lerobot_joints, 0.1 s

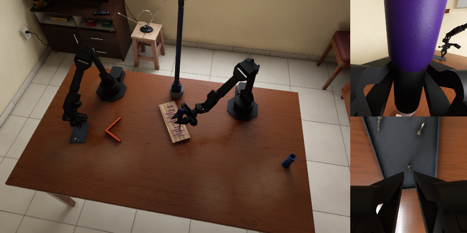R joints -16 11 116 -1 53 158, 400 -568 29, 0 -1 -100, 12 -99 1, 15. L joints 53 6 126 -1 -42 1, 374 57 220, 60 -80 1, -80 -60 0, 29. Camera 1114 200 1395, -54 -10 -83, -18 98 -1
{"right_j1.pos": -15.9, "right_j2.pos": 10.6, "right_j3.pos": 116.1, "right_j4.pos": -0.6, "right_j5.pos": 53.4, "right_j6.pos": 157.7, "right_grip.pos": 22, "left_j1.pos": 52.5, "left_j2.pos": 6.3, "left_j3.pos": 125.8, "left_j4.pos": -1.0, "left_j5.pos": -42.4, "left_j6.pos": 0.9, "left_grip.pos": 45}

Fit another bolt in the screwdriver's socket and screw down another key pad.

{"right_j1.pos": -16.0, "right_j2.pos": 11.4, "right_j3.pos": 116.4, "right_j4.pos": -0.6, "right_j5.pos": 52.6, "right_j6.pos": 157.7, "right_grip.pos": 18, "left_j1.pos": 52.5, "left_j2.pos": 6.3, "left_j3.pos": 125.8, "left_j4.pos": -1.0, "left_j5.pos": -42.4, "left_j6.pos": 0.9, "left_grip.pos": 29}
